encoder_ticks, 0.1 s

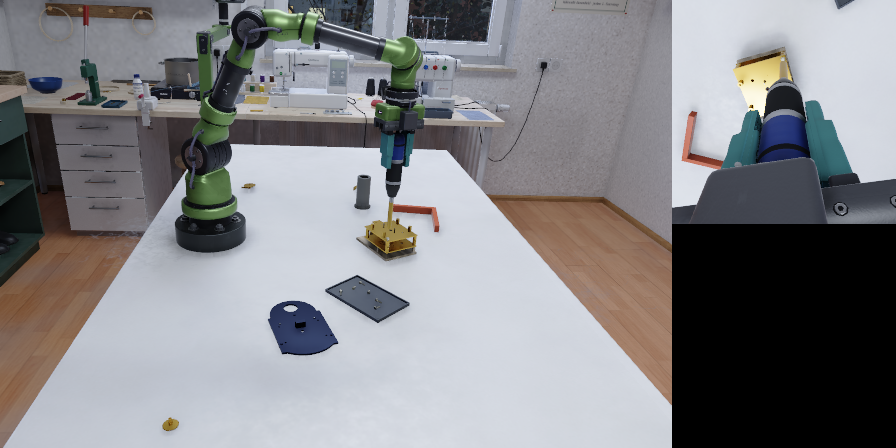R joints 32 20 24 84 -37 93 33, 422 -105 241, -1 -1 -100, -93 -38 1, 35. Camera 222 -1189 571, 7 91 -41, 100 -5 4
2410,2279,2321,2999,1630,3110,2420,35

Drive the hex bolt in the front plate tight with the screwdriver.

2408,2285,2320,3018,1640,3080,2436,0
